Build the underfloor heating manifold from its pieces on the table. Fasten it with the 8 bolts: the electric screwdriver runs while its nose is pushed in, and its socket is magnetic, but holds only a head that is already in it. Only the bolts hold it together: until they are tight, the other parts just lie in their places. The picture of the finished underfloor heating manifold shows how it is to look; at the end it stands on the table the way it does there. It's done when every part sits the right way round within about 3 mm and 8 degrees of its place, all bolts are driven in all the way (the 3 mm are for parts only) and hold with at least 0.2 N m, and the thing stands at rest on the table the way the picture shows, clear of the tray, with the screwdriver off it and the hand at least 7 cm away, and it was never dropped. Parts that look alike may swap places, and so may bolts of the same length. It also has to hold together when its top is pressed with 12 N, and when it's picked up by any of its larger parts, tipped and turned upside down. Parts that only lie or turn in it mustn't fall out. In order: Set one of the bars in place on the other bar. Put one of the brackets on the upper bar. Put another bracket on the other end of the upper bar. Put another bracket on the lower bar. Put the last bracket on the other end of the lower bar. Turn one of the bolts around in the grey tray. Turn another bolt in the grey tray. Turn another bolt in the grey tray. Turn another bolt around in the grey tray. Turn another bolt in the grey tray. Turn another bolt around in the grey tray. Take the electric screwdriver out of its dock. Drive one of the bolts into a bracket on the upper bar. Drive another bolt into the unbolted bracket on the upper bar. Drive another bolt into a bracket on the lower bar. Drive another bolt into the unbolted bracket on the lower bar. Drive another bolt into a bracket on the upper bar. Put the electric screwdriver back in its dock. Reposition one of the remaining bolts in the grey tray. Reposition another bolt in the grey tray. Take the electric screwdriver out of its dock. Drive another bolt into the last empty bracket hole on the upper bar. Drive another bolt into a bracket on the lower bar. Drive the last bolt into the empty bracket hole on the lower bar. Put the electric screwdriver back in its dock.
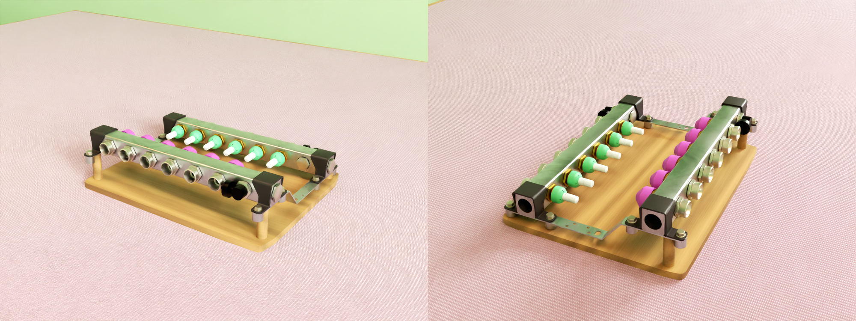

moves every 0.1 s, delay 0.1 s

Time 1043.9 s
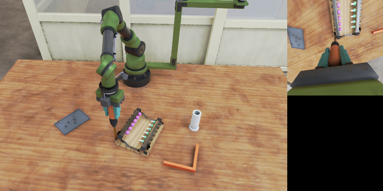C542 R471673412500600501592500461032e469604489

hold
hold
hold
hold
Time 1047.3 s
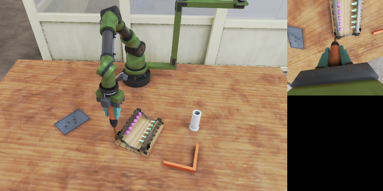C542 R471674412500600500592500461032e468604489

hold
hold
hold
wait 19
R500499500500499500500
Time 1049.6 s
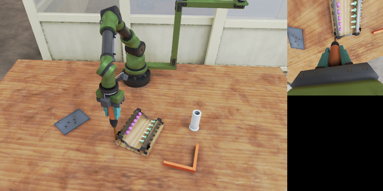C542 R471674412500600500592500461032e468604489

R500492500500497500500
R500492500500497500500
R500493500
hold
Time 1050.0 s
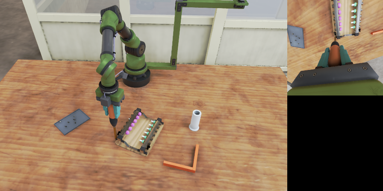C542 R471672412500600500593500464032e469604489

hold
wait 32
R500496500
R500491500
R500486500
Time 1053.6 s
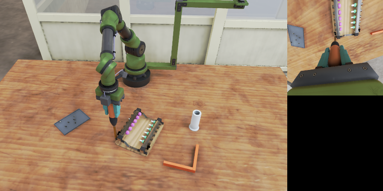C542 R471669412500600501593500464032e469604489

R500483500499500500500
R500485500
R500490500
R499495499
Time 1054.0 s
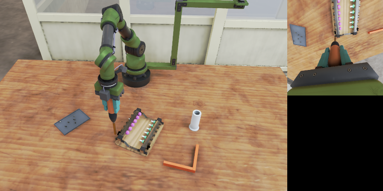C542 R471665412500600500593500464032e470603490

R500498500
hold
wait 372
R500498500
R499495501501499501500
